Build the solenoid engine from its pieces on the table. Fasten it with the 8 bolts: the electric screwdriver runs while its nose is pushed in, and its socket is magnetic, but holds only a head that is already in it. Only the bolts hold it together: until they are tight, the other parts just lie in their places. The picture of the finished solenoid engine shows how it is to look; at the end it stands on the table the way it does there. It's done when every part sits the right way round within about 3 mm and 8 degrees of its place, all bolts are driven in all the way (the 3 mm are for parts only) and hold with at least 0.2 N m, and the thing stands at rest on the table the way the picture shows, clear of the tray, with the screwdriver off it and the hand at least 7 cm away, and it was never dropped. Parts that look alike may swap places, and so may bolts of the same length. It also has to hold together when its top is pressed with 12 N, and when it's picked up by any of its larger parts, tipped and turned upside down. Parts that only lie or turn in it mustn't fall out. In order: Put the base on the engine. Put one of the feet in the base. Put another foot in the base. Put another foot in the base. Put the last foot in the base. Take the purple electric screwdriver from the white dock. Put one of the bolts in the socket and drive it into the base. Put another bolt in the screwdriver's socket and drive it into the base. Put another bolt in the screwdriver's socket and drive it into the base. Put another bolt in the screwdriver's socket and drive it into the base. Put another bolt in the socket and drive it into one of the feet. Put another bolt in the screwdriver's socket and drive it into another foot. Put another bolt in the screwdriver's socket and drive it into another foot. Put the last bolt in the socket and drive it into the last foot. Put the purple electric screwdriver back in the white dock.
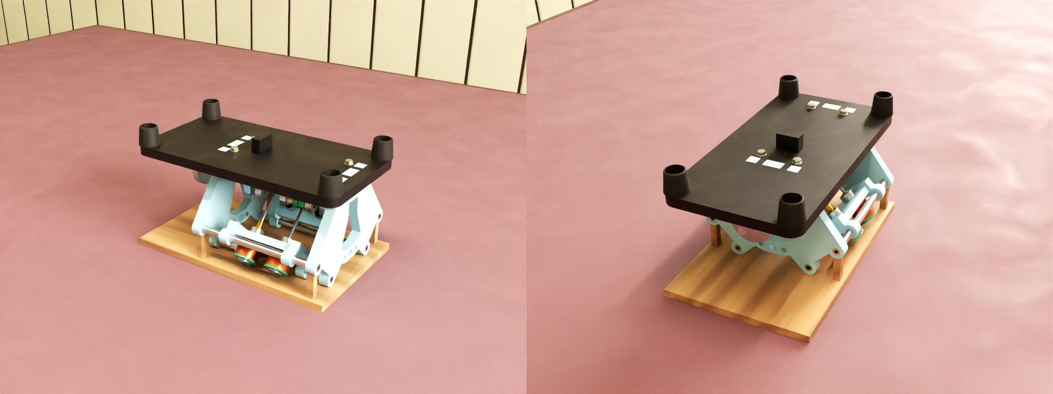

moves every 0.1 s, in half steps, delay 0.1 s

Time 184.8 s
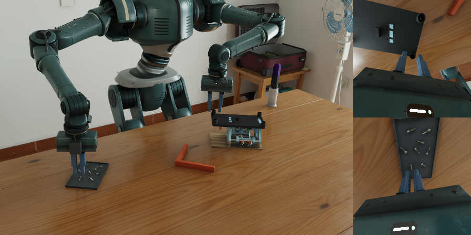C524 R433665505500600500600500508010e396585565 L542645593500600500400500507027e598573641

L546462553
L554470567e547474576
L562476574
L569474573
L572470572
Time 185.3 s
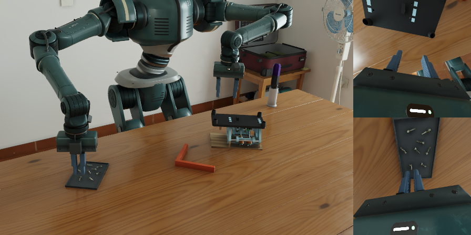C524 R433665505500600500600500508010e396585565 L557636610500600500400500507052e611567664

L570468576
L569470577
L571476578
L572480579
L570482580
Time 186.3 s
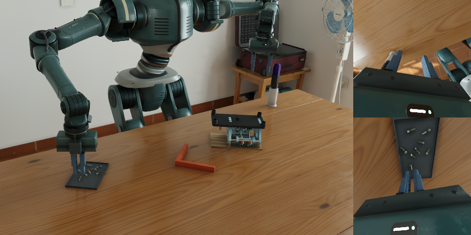C524 R433665505500600500600500508010e396585565 L596622653500600500400500507052e604570730

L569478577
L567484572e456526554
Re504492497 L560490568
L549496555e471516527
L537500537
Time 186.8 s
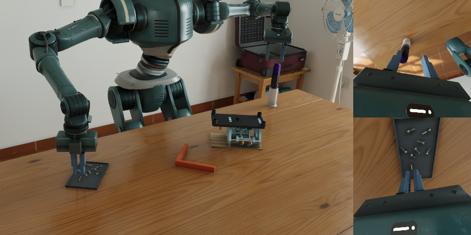C524 R433665505500600500600500508010e396585565 L612617672499600500400500507052e593575744

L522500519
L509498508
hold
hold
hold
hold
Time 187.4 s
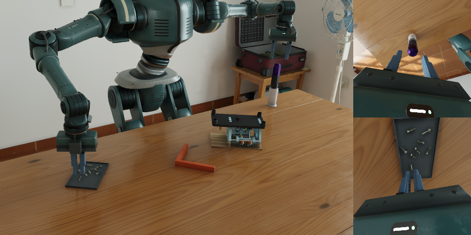C524 R433665505500600500600500508010e396585565 L617617677500600500400500507052e591577746

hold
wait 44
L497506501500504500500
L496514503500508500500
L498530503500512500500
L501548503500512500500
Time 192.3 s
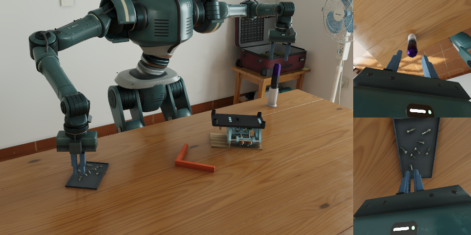C524 R433665505500600500600500508010e396585565 L617620677500600500401500512052e591577746

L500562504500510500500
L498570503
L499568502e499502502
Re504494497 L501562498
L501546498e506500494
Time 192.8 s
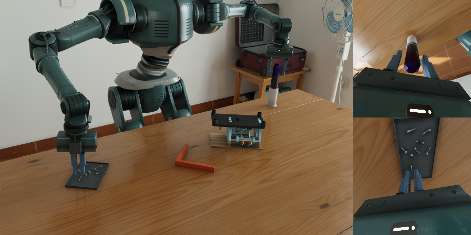C524 R433665505500600500600500508010e396585565 L617639678500600500402500518052e590575747

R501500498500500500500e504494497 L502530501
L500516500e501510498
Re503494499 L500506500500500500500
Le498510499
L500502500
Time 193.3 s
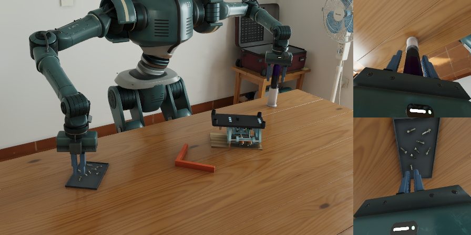C524 R433665504500600500600500508010e396585565 L617644678500600501402500517052e590575747

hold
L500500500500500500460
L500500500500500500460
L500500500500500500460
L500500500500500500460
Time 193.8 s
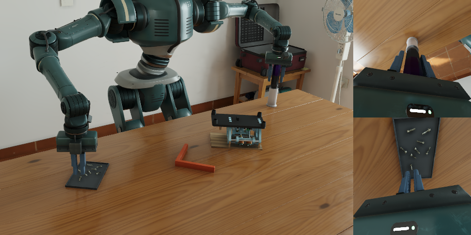C524 R433665505500600500600500508010e396585565 L617644678500600500402500517037e590577747

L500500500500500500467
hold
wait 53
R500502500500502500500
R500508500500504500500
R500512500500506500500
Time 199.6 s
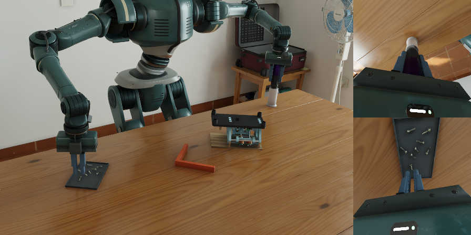C524 R433665505500600500600500507010e396585565 L617644678499600500402499517032e590577747

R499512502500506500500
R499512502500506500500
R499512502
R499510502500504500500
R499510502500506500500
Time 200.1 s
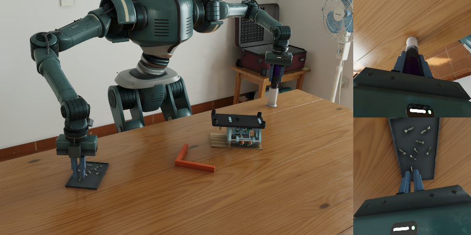C524 R433669505500600500600500502010e397586565 L617644678499600500402499517032e590577747

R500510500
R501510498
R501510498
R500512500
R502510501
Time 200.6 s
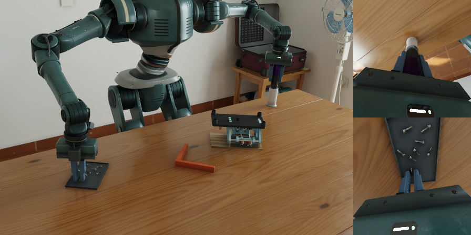C524 R433671505500600500600500500010e398587564 L617644678499600500402499517032e590577747

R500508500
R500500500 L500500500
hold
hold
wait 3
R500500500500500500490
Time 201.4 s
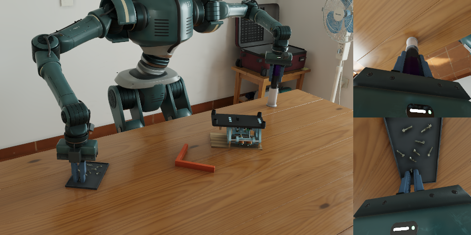C524 R433672505500600500600500500010e398588564 L617644678500600500402500517032e590577747

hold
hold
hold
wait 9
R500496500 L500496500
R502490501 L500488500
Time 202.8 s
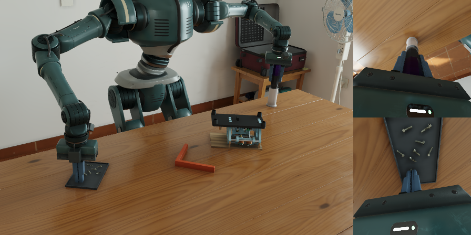C524 R433672505500600500600500500002e398588564 L617644678500600500402500517032e590577747

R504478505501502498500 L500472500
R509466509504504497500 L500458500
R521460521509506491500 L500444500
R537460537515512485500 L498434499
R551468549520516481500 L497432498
